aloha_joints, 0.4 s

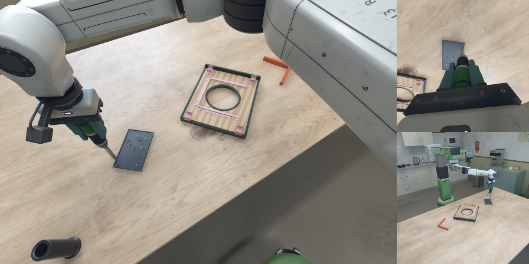R joints 14 93 -102 78 -84 75 -96, 823 266 184, 1 7 -100, 36 93 7, 31. Torso joints 412. Base. Head -31 59. Camera 500 160 557, 44 -27 -86, -52 -85 0
[0.240, 1.623, -1.775, 1.359, -1.458, 1.306, -1.673, 0.33, 0.412, 0.000, 0.000, 0.000, -0.546, 1.033]

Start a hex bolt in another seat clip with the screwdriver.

[0.635, 1.503, -1.757, 1.761, -1.628, 0.944, -1.263, 0.00, 0.412, 0.000, 0.000, 0.000, -0.546, 1.033]
